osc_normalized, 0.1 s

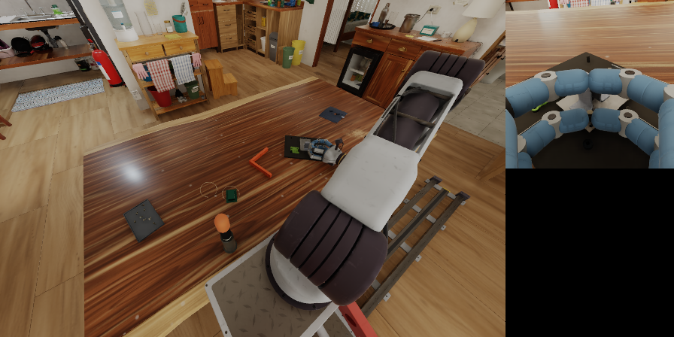R 634 -453 806, 98 9 -15, 8 -100 -5, 0, tips 18 -7 130, 18 6 130, -18 9 131, -18 -9 131. Base. Head -34 50. Camera 275 147 1378, 53 -36 -77, -56 -83 0

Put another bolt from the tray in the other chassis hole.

[-0.002, 0.002, 0.002, 0.000, 0.000, 0.000, 1.00, 0.000, 0.000, 0.000, 0.000, 0.000, 0.000, 0.000, 0.000, 0.000, 0.000, 0.000, 0.000, 0.000, 0.000, 0.000, 0.000, 0.000]
